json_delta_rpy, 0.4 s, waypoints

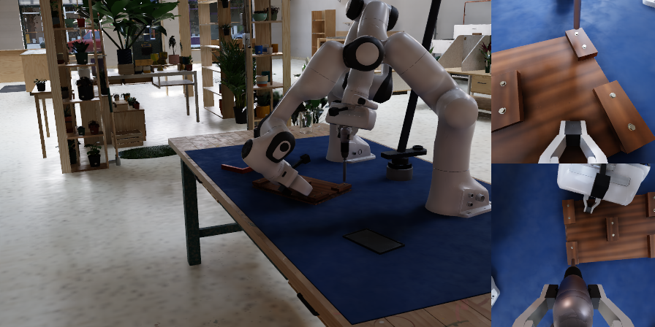R 277 58 210, 34 13 -93, 34 -94 0, 34. L 447 69 30, -77 -7 -64, -10 100 0, 0. Camera 1181 1678 610, -30 -92 -26, -95 32 -3

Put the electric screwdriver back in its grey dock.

{"right": {"position": {"x": 29.3, "y": -20.1, "z": 44.9}, "rotation": {"roll": -6.4, "pitch": 1.3, "yaw": 2.4}, "grip": 0.00}, "left": {"position": {"x": -1.0, "y": 1.0, "z": -1.0}, "rotation": {"roll": 0.0, "pitch": 0.1, "yaw": -0.6}}}
